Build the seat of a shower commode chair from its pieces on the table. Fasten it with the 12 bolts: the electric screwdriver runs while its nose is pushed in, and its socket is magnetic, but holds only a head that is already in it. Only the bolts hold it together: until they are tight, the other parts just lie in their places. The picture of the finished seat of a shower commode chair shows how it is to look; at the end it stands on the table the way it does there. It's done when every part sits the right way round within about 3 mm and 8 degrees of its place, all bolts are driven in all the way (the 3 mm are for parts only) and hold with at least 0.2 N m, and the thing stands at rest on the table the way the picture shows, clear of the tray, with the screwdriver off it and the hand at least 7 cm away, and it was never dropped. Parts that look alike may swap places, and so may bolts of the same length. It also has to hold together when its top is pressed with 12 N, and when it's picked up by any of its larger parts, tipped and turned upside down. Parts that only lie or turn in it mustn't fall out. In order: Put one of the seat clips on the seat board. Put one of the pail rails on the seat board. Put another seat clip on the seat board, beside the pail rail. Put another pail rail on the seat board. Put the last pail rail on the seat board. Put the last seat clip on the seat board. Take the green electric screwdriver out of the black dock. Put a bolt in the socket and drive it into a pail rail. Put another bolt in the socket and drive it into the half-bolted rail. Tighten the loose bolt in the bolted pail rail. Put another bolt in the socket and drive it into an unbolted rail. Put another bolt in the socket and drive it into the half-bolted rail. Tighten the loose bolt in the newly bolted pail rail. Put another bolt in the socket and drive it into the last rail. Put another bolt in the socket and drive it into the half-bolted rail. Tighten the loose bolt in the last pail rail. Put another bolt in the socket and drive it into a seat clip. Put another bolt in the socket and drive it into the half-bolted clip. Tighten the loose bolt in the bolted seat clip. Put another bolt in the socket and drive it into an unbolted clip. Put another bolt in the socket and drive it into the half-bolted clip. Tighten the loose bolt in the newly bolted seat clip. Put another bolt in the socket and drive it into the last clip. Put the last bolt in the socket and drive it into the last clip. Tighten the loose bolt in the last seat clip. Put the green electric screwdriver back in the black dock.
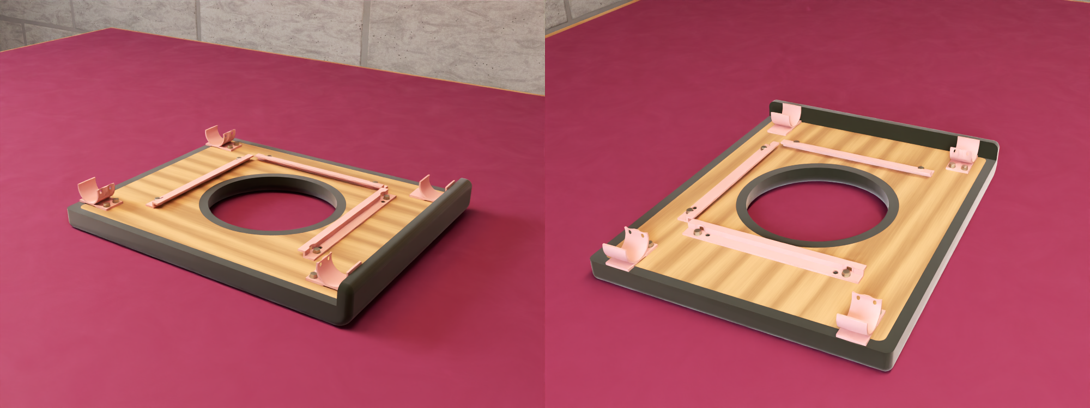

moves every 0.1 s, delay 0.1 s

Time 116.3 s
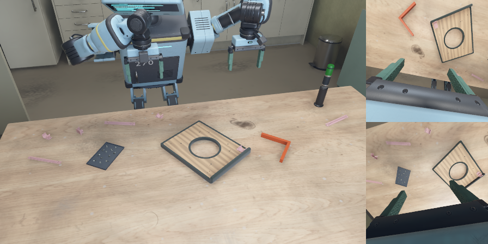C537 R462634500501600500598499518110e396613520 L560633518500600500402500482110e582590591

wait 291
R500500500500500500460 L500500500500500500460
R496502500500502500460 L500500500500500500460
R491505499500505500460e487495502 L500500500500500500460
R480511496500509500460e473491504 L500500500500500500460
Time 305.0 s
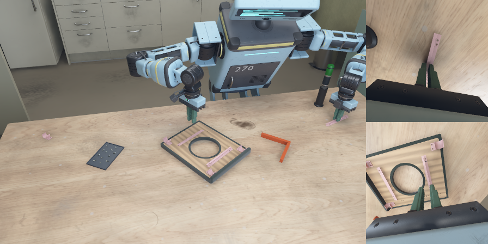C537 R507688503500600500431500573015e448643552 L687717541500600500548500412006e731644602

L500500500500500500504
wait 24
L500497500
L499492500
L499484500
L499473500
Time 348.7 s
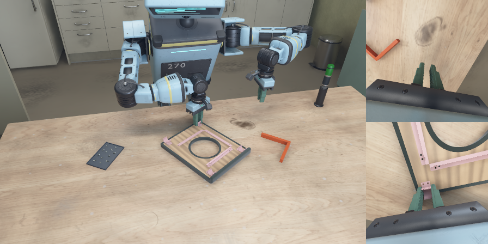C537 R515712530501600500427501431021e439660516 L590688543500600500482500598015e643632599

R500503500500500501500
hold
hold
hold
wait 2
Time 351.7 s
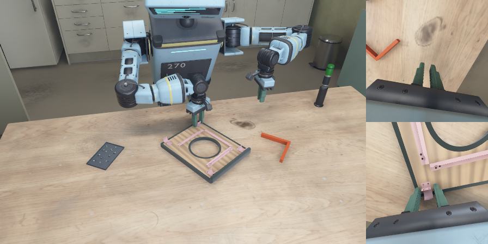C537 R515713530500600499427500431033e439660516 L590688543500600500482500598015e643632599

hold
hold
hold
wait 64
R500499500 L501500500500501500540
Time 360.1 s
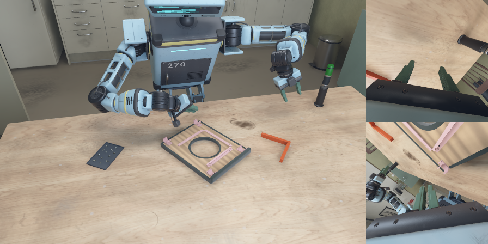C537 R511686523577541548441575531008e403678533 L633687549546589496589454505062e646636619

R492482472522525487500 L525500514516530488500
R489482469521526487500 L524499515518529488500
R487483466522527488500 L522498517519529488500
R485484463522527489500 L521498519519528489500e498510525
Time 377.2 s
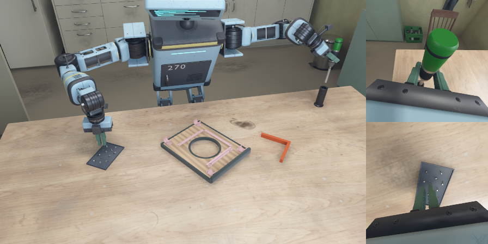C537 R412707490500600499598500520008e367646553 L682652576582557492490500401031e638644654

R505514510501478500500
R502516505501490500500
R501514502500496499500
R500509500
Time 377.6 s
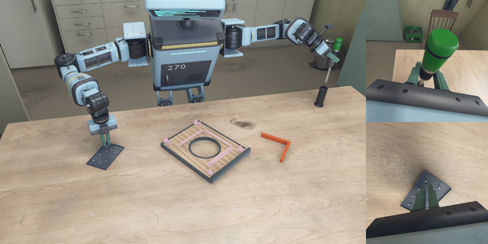C537 R413713493500600500589500546008e367647554 L682652576582557492490500401031e638644654

R499505500
hold
hold
hold
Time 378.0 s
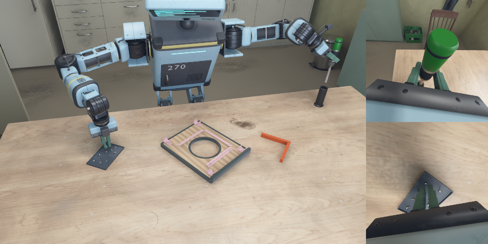C537 R413714493501600499588500547008e367648554 L682652576582557492490500401031e638644654

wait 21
R500504499500501501500
R500507499
R499507499
R499505500
hold
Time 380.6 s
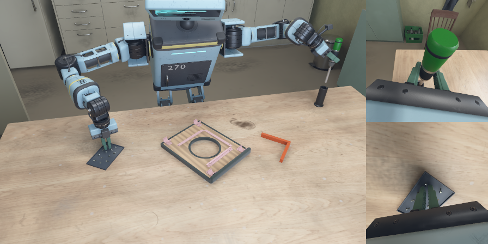C537 R413717493500600499589500546008e367649554 L682652576582557492490500401031e638644654

hold
R500500500501500500500
hold
hold
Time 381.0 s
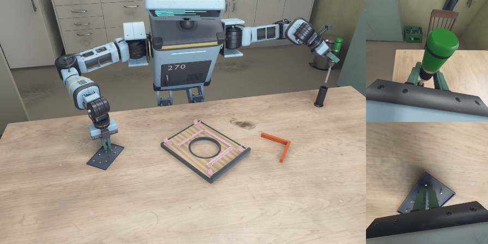C537 R413717493500600500589500546008e367649553 L682652576582557492490500401031e638644654

hold
hold
R500501500
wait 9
R500500500
R500499500
R500499500500500500492
hold
hold
hold
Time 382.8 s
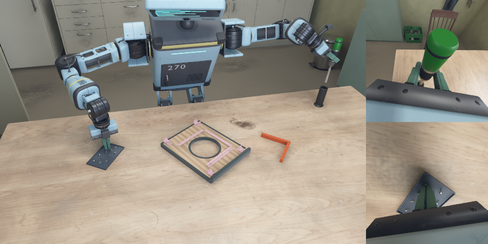C537 R413717493500600500589500546002e367649553 L682652576582557492490500401031e638644654

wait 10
R500499500 L501499499499499500500
R500494500 L505499494496497501500
R500487500 L512498487491495502500
R502480500500502499500 L521497477484491504500
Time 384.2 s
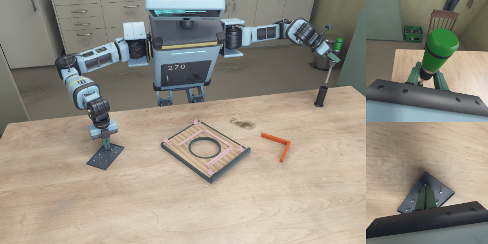C537 R413715493500600500589500546002e367648554 L684652575581558492493496400031e639643652

R507476501500506498500e500491500 L529496470479487506500
R518480502502515495500 L534496465477485507500
R529485503503523492500 L535496464477484507500
R538492504505528489500 L530498466478485507500
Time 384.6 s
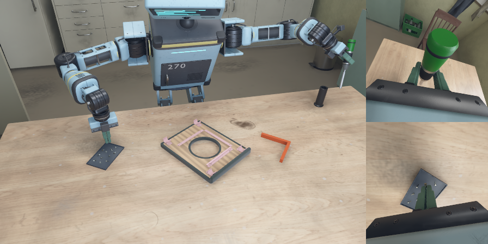C537 R419706494505600501595495531002e368646553 L697651562578562489514466407031e644640638

R542494503506531488500 L522497468481487506500
R543495502508533488500 L509498472485491506500
R543495502510533489500 L496498474490495505500
R541495503511532489500e508502488 L482500476495499505500
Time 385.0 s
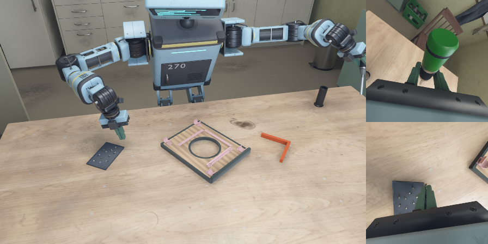C537 R437703495523597505596478484002e372648547 L705650549573567486533447422031e645637626

R540494504512531489500 L470501478499502504500e501497487
R540493505514531490500 L458501482503506503500
R542492504515531490500 L450501484505509503500
R542494505517530490500 L448507485506509504500
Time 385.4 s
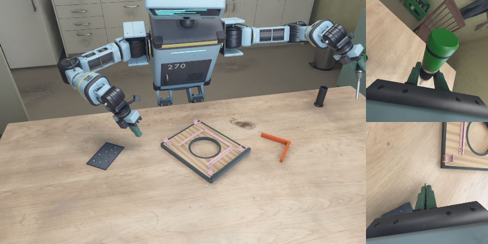C537 R457700497543590509570473433002e375648543 L687651539568571482531450419031e646636622

R543491505518529490500 L449506484506509504500
R542491505520528491500 L449505484506510503500
R541493505521527491500 L449505484506510503500e499494484
R541493504522527491500 L449506485505510503500
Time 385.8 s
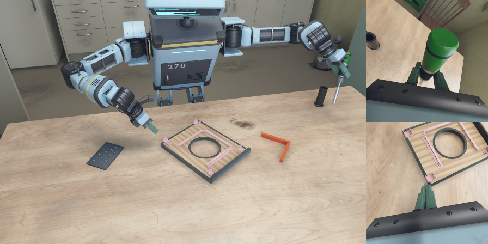C537 R475697499559580512533491406002e381650538 L666654532562576479521458412031e645635616

R541494504522526491500 L450508485505510503500
R540495504524524492500 L452508486505510503500
R538494502522521493500 L453505486505511503500e496494478
R531499502516514495500e513509489 L453504485505511502500
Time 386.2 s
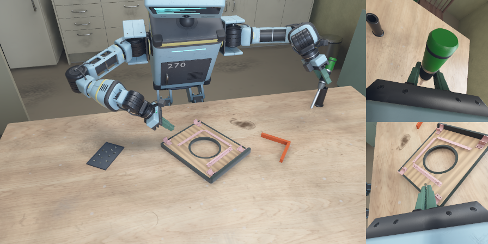C537 R493694500572568515499523403002e387653533 L645657525555580475509465407031e645633607

R521505503508507497500 L453504483505510502500e494492473
R512508503503503499500e506508495 L452504483504510502500
R506502499 L452500483503511502500e491489472
R502505502e501505498 L451507485505511502500
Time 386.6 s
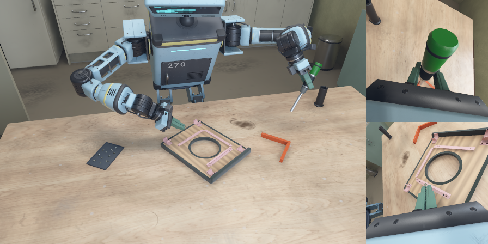C537 R499697501575565515492530405002e391656531 L627659519549583473497471404031e641632594

L450501483503511503500e487490469
Re499504499 L449505485504511502500
L448498484502511502500e482486469
L449504486503511502500e480483471
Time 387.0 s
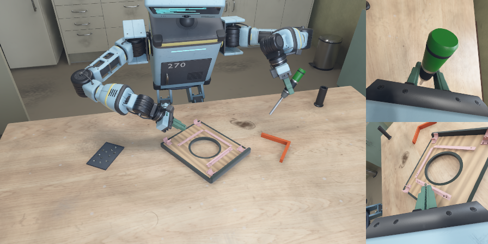C537 R499697501575565515493530405002e391657530 L602661511541586470480476405031e635629580

L450498485502511502500
L450501486503511502500
L451502485503511502500
L451503484502511502500e474494471
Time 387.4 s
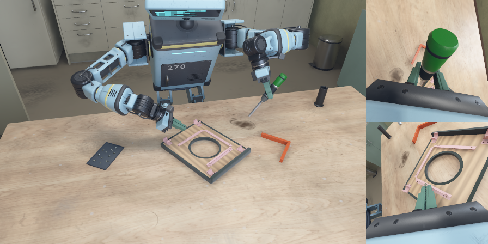C537 R499696501575565514493530405002e391657530 L584661506535588467467479408031e625624567

L451502483501511501500
L450501484501512501500
L450503484502512502500
L450501484501511502500
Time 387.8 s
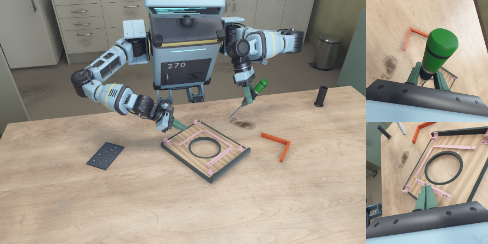C537 R499697501575565514493530405002e391655530 L559662497526590464450481415031e612623555

L451503484501511501500
L450503485501512501500
L450503486501511501500
L449503486500511501500
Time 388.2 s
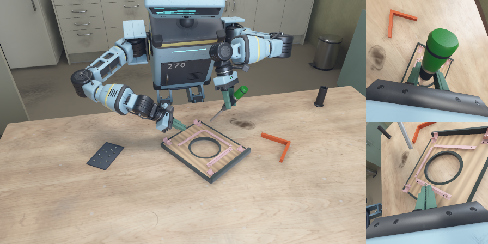C537 R499696501575565514493530405002e391655530 L541664492519591463439482423031e596623546

L452505487500511501500
L462507491500509501500
L474508496499506501500
L486506499
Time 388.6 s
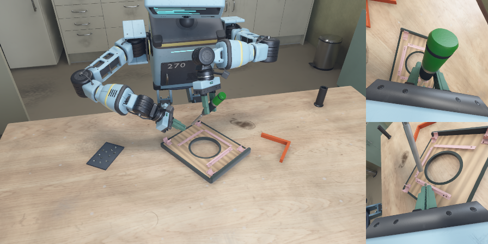C537 R499696501575565514493530405002e391655530 L522667487513591461429481432031e584625541

L495504501
L499502502
hold
hold
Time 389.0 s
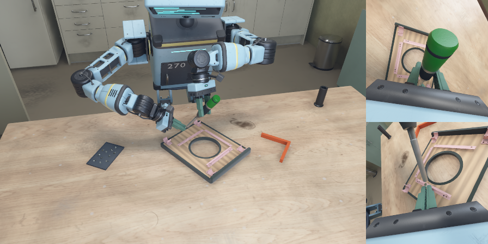C537 R499696501575565514493530405002e391655530 L520668487512591460428480433031e583626540

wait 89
L499499501
L498500502501500500500
L498501502
L498502501
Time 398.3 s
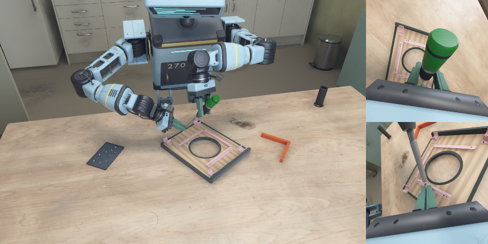C537 R499696501575565514493530405002e391655530 L519669487512591461428481433031e583626540

L498502501
L499502501
L499501501
L499501501
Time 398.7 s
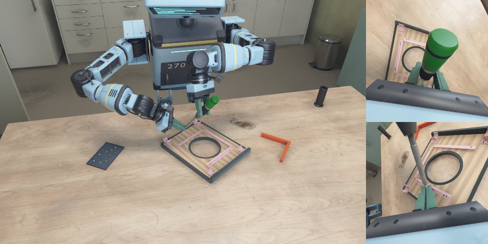C537 R499696501575565514493530405002e391655530 L519670488512591461428481433031e582626540

hold
L500499501
hold
hold
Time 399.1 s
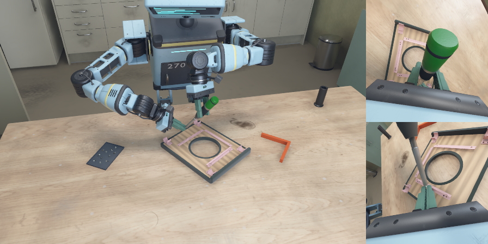C537 R499696501575565514493530405002e391655530 L518670488512591461428481433031e582627540

R499500500
hold
L501498499
L502498499500500500500
L502499500
L502499501
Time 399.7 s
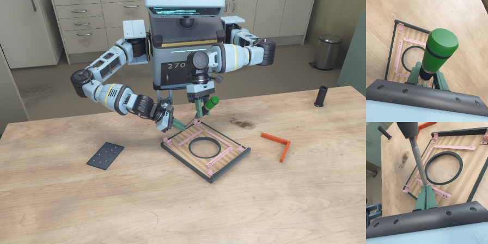C537 R499696501575565514493530405002e391655531 L519670488511591461428480433031e583627540

L500498502
L499497502
L498498500
L498499498499502500500
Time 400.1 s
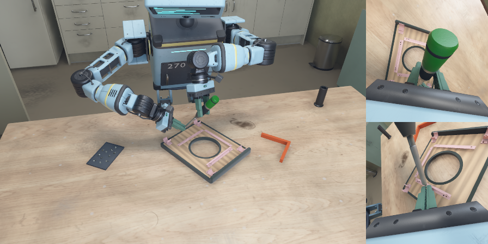C537 R499696501575565514493530405002e391655531 L518670488512591461428481433031e582626540

L499500498496507503500
L500501499492513505500
L500500500490515506500
L499499500490515505500
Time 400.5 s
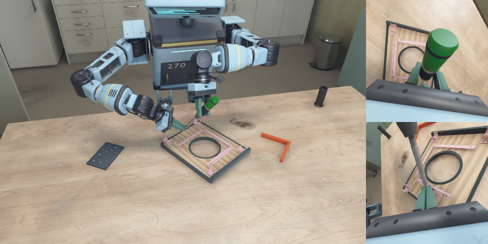C537 R499696501575565514493530405002e391655531 L518670487497586449419468450031e590629542

L497499499491516505500
L497499499491516505500
L498498500491516505500
L498498500491516505500
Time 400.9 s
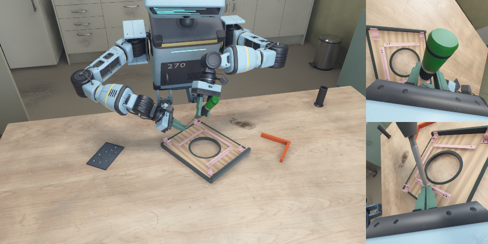C537 R499696501575565515493530405002e391655530 L517669487477577441413456476031e600633546

L498499500491516505500
L498499500491516505500
L498499500490516505500
L498499500490515505500
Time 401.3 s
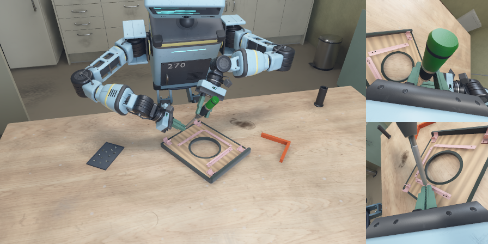C537 R499696501575565514493530405002e391655530 L516669487459567438415448500031e609639551

L498499500491515505500
L498498500491516505500
L498498501490516505500
L498498501490516505500
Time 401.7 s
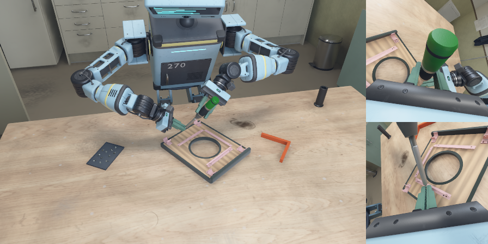C537 R499696501575565514493530405002e391655530 L515668487440554442423443527031e615644556

L498499502491516505500e510502509
L499498501492514504500
L500498501495508502500
L501498501
